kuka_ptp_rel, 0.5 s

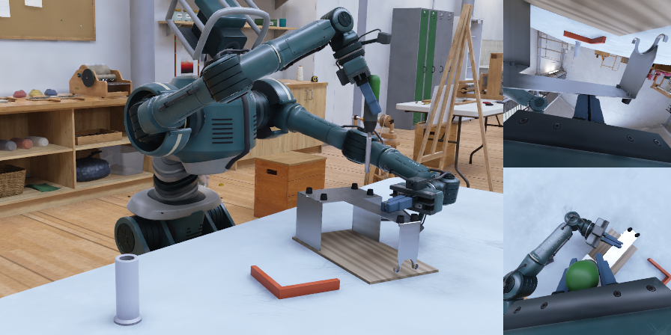R joints 111 11 -74 80 -91 92 -137, 504 41 329, 41 23 -88, 49 -87 0, 32. L joints 75 8 -81 29 -14 79 -100, 594 -40 130, -18 -98 -5, 98 -18 0, 2. Torso joints 262. Base. Camera 1180 -1194 465, -63 75 -20, 76 65 2

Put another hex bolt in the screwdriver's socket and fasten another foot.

R: PTP_REL {A1 -2.00, A2 3.94, A3 -2.41, A4 -10.89, A5 -3.22, A6 -1.78, A7 -8.82}
R: GRIP(0.0)
L: PTP_REL {A1 0.00, A2 0.03, A3 0.00, A4 0.07, A5 0.00, A6 -0.03, A7 0.01}
L: GRIP(0.0)
